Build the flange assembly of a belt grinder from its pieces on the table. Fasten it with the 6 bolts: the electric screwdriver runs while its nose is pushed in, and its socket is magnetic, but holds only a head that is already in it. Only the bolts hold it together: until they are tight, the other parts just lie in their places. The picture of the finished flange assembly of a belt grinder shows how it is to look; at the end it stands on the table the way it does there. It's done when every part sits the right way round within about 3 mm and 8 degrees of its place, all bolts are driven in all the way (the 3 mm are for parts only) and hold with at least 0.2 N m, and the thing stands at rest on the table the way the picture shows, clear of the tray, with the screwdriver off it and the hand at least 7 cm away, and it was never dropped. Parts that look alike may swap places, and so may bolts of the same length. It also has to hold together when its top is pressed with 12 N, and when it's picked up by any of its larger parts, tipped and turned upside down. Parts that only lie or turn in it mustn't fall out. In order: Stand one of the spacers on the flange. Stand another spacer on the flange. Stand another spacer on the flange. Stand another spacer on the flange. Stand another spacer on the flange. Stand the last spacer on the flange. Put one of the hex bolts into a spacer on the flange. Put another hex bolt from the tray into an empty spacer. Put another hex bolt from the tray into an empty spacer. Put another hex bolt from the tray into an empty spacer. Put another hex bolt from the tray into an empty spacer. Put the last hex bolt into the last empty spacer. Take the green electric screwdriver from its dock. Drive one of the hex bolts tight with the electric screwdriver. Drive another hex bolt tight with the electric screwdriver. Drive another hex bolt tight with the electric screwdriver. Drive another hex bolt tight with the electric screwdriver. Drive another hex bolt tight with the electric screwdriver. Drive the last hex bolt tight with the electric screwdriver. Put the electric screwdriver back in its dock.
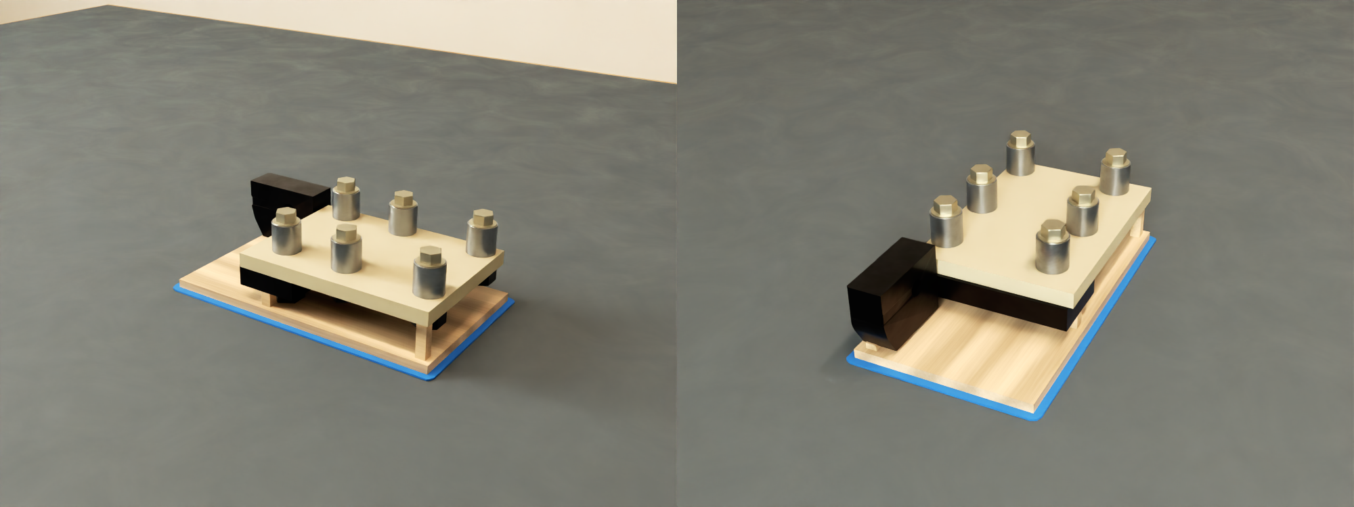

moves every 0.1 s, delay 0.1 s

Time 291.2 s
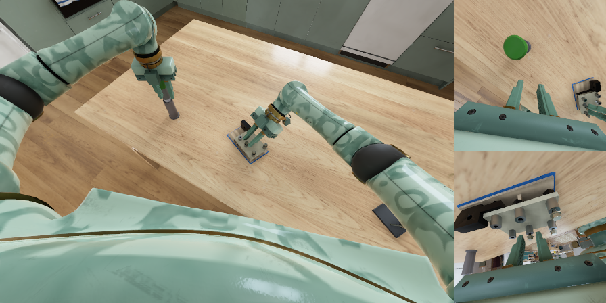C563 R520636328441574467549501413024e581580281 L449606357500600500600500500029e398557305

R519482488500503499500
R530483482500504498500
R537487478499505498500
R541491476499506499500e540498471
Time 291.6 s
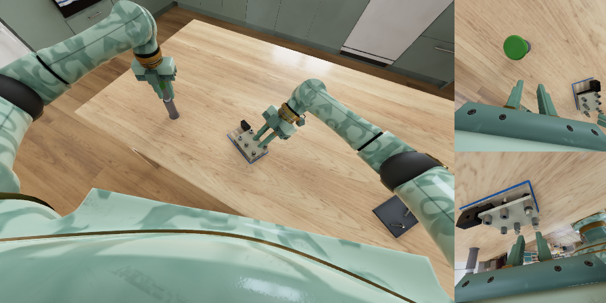C563 R530629322442576471544500410024e594579276 L449606357500600500600500500029e398557305

R542493477499506499500
R543494477499506498500
R543496476498506498500
R543498476498505499500
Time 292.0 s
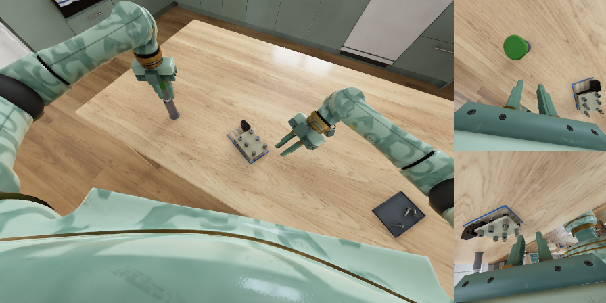C563 R549626312441577476535498406024e612577263 L449606357500600500600500500029e398558305

R542500476499505499500
R540500476499506498500
R540500476498506498500
R541501475498506498500e519487466
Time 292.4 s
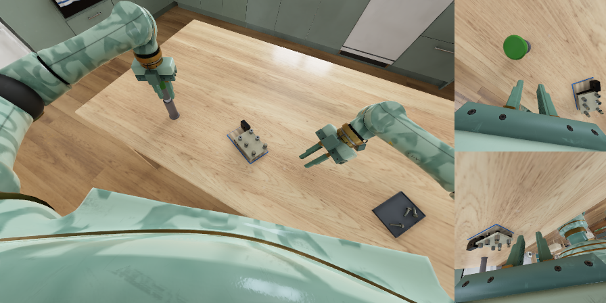C563 R567626302441579481527496404024e624572248 L449606357500600500600500500029e398558305

R541501474499505498500
R542501475499505498500
R541501476499506499500
R540503475499506499500
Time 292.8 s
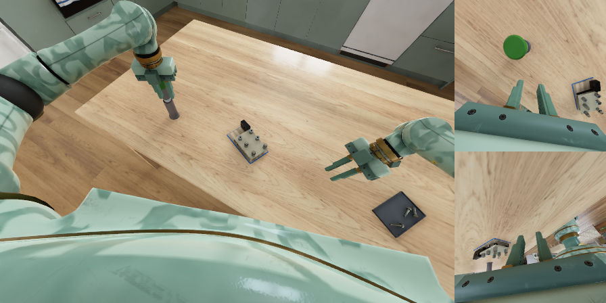C563 R585626291442580485518494402024e632564233 L449606357500600500600500500029e398558305

R541503475499506498500
R541502475498506498500
R541502476498506498500
R541503476499506498500
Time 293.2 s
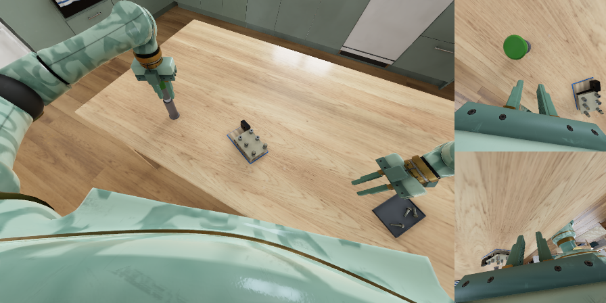C563 R603628280442581489508492401024e636554221 L449606357500600500600500500029e398558305

R540504476499506498500
R539506476499506498500
R539508476498505498500
R540510476498505498500
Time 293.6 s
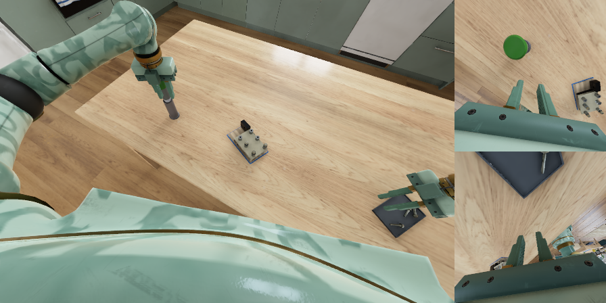C563 R621630269444582493499490400024e638545215 L449606357500600500600500500029e398558305

R538513478499506498500
R535518480499506498500
R530521482499505499500
R522521486499504499500
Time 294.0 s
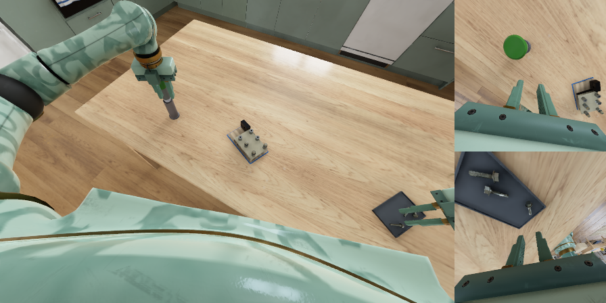C563 R637637260445583496490489401024e638545213 L449606357500600500600500500029e398558305

R513518491499503499500
R506513496
R502507499
R500503500
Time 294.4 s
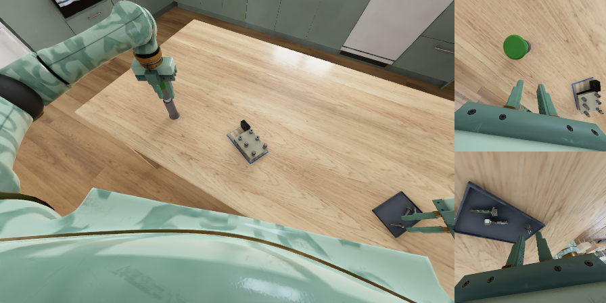C563 R643644257445584497486488402024e637551215 L449606357500600500600500500029e398558305

R499500500500500499500
hold
hold
R500500500
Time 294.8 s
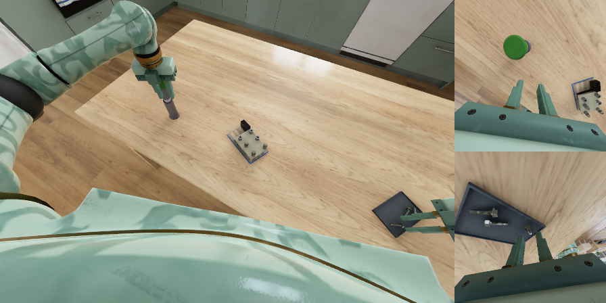C563 R643644257446584497486488402024e637551215 L449606357500600500600500500029e398558305

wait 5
R500500499
R500502499
R501505499
R500508499
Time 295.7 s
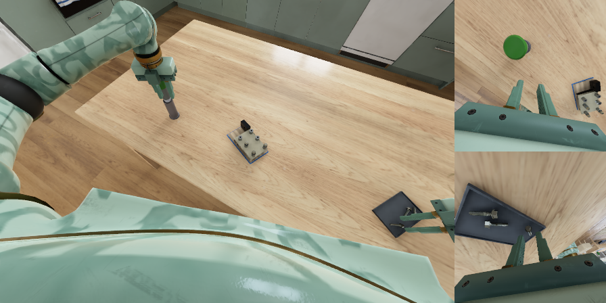C563 R643645257446584497486488402024e637552215 L449606357500600500600500500029e398558305

R500508499
R500507499
R500505500
hold
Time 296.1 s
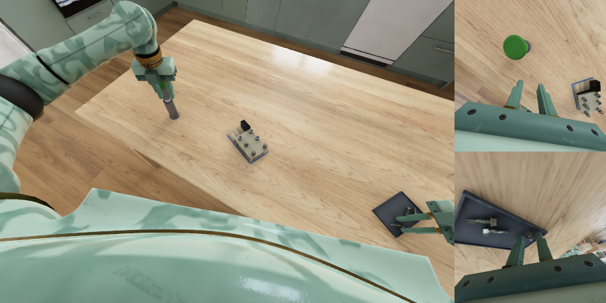C563 R643648256446584497486488402024e636555216 L449606357500600500600500500029e398558305

hold
R500500499500500500487
hold
hold
